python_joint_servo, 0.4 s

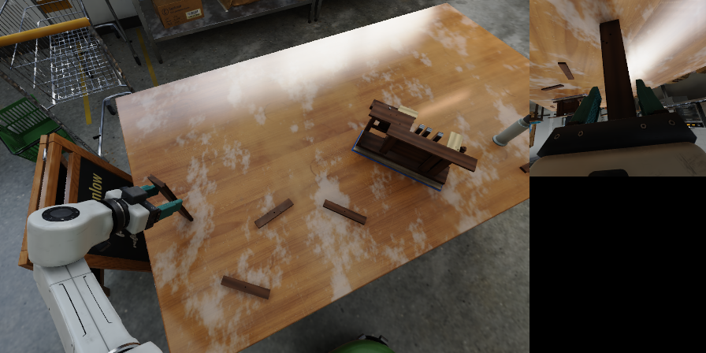R joints -77 54 81 47 -103 -74 99, 812 294 169, 38 -58 -72, 84 54 0, 63. Torso joints 576. Base. Head -24 62. Camera 501 169 718, 43 -19 -88, -41 -91 0
arm.servo_j([-1.335, 0.950, 1.409, 0.824, -1.799, -1.292, 1.723])
arm.gripper.move(0.063)
torso.move(0.576)
base.move(0.000, 0.000, 0.000)
head.move(-0.419, 1.081)

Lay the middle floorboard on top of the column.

arm.servo_j([-1.332, 1.050, 1.509, 0.985, -1.614, -1.248, 1.458])
